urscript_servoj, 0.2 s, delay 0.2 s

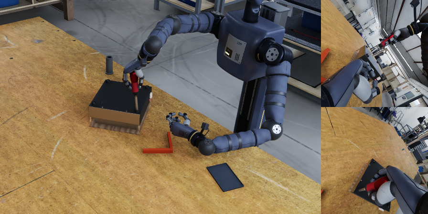R joints 101 -6 -94 38 74 -100 87, 670 -21 253, -17 6 -98, 66 -73 -16, 22, tips 16 28 123, 24 65 125, 6 65 124, -10 43 56, -22 41 51. L joints 26 32 -31 75 140 -63 -2, 518 95 132, -45 -88 17, -89 46 0, 3, tips 18 -34 106, 18 -60 108, 6 -43 74, -10 -40 66, -21 -39 60. Torso joints 627. Base. Camera 1475 1273 1152, -49 -67 -55, -83 56 6
servoj([1.7676, -0.1092, -1.6475, 0.6667, 1.2834, -1.7409, 1.5133]) # right
rq_move(196) # right
set_thumb([0.016, 0.028, 0.123]) # right
set_index([0.024, 0.065, 0.125]) # right
set_middle([0.006, 0.065, 0.124]) # right
set_ring([-0.010, 0.043, 0.056]) # right
set_little([-0.022, 0.041, 0.051]) # right
servoj([0.4610, 0.5564, -0.5463, 1.3175, 2.4407, -1.1049, -0.0355]) # left
rq_move(248) # left
set_thumb([0.018, -0.034, 0.106]) # left
set_index([0.018, -0.060, 0.108]) # left
set_middle([0.006, -0.043, 0.074]) # left
set_ring([-0.010, -0.040, 0.066]) # left
set_little([-0.021, -0.039, 0.060]) # left
set_torso([0.627])
set_base([0.000, 0.000, 0.0000])

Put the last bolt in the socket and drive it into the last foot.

servoj([1.7680, -0.0157, -1.6172, 0.8407, 1.2651, -1.6420, 1.3209]) # right
rq_move(236) # right
set_thumb([0.018, 0.047, 0.117]) # right
set_index([0.023, 0.055, 0.122]) # right
set_middle([0.006, 0.056, 0.121]) # right
servoj([0.4602, 0.5570, -0.5458, 1.3186, 2.4411, -1.1049, -0.0354]) # left
set_little([-0.021, -0.039, 0.059]) # left
